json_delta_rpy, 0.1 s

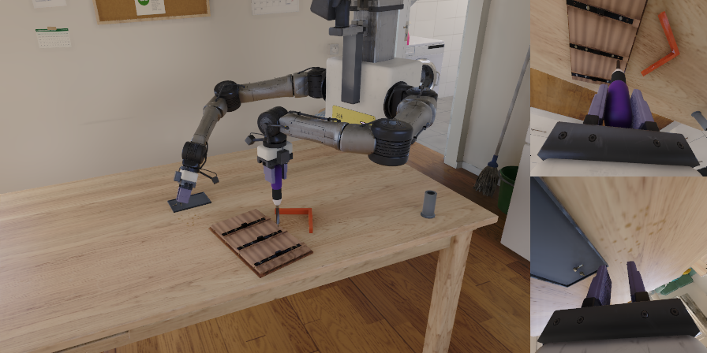R 680 -264 55, 48 18 -86, 24 92 32, 28. L 521 95 225, 0 -1 -100, -100 -2 0, 34. Base. Camera 1193 999 763, -52 -74 -43, -81 59 -4

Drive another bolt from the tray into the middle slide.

{"right": {"position": {"x": 4.4, "y": -13.7, "z": -2.1}, "rotation": {"roll": -3.8, "pitch": 0.0, "yaw": -0.1}}, "left": {"grip": 0.02}}
